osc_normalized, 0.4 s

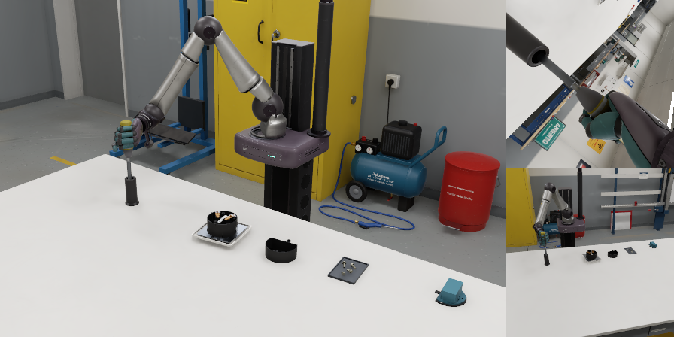R 591 -261 232, 92 -38 -6, 37 92 -13, 0, tips 35 62 104, 20 36 75, 5 36 75, -9 31 73, -21 30 71. Base. Camera 1723 1160 880, -74 -55 -38, -60 80 1

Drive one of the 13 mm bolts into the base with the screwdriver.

[0.000, 0.001, 0.076, 0.000, 0.000, 0.000, 1.00, -0.002, -0.003, 0.007, 0.000, 0.000, 0.000, 0.000, 0.000, 0.000, 0.000, 0.000, 0.000, 0.000, 0.000, 0.000, 0.000, 0.000, 0.000]
